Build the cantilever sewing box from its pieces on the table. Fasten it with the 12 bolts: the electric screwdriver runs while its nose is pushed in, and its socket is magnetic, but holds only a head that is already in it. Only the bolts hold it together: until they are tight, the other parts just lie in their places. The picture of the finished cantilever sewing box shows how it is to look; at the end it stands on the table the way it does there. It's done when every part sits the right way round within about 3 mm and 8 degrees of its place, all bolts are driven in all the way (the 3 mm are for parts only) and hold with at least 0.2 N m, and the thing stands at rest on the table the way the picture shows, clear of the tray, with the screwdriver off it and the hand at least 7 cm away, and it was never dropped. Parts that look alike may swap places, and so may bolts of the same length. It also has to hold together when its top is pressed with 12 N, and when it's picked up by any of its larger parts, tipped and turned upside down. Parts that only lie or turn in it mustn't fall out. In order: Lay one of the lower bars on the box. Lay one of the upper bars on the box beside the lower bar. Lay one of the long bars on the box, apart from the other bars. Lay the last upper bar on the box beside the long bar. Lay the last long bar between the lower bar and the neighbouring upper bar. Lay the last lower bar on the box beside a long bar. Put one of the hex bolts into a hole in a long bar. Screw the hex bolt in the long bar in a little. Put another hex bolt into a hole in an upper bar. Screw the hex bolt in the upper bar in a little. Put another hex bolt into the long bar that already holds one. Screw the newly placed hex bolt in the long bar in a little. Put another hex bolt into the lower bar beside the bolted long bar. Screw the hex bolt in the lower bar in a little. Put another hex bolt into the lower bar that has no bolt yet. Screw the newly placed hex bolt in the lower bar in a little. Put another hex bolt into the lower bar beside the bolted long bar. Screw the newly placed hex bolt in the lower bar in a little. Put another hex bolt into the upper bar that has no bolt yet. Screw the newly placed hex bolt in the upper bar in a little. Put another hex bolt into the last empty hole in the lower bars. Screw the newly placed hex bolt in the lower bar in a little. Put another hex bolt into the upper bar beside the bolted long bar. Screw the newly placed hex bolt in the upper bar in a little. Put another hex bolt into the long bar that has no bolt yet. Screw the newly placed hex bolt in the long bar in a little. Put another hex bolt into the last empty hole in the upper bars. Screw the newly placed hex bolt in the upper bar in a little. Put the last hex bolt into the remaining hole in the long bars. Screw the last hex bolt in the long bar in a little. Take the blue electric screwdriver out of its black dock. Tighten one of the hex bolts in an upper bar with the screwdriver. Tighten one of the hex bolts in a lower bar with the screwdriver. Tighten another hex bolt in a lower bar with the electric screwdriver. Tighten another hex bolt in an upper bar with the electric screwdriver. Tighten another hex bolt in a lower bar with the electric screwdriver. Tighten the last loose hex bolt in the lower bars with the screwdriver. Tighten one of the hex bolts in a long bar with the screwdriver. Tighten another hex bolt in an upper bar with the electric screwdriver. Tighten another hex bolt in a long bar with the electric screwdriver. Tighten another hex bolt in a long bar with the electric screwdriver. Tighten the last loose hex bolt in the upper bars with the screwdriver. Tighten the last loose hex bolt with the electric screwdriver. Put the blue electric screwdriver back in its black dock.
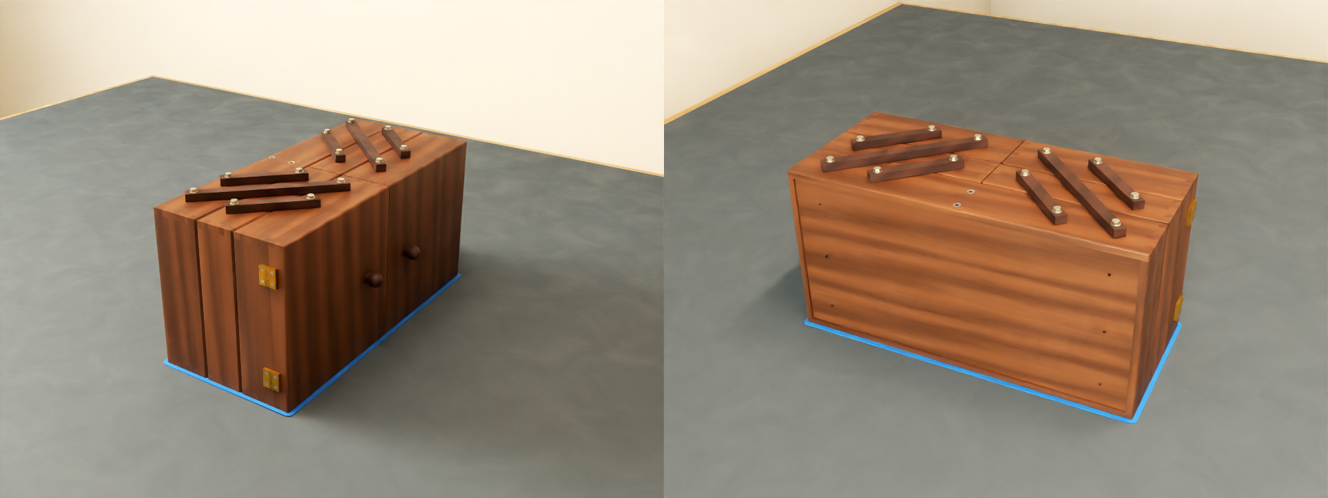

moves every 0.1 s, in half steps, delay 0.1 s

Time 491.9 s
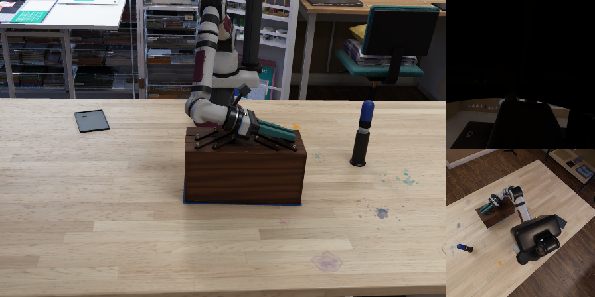C529 R552659564595530509491501600013

R499490502474472514500
R499492502466462518500
R499496504463456521500
R497500501461454520500
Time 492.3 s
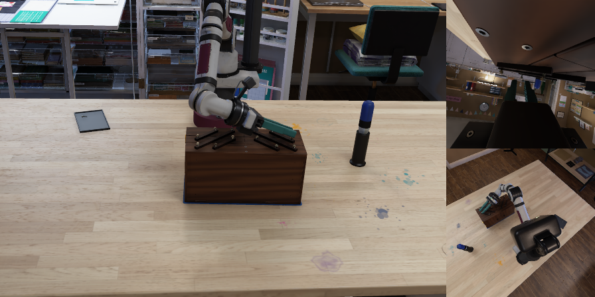C529 R552657564588543523467518593016

R498500499459452519500
R500500500459452519500
R499500502460452517500
R499500502460450516500
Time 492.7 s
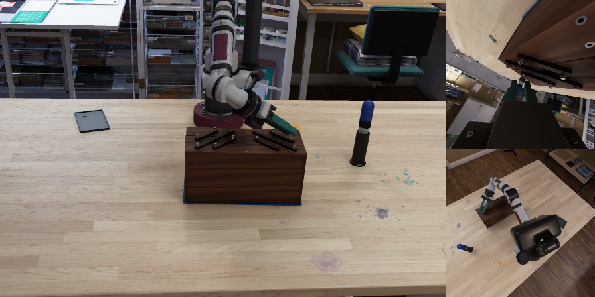C529 R552657565569563535434536566016

R500502500460448516500
R500502500462448516500
R500502500462448516500
R500504500463448514500
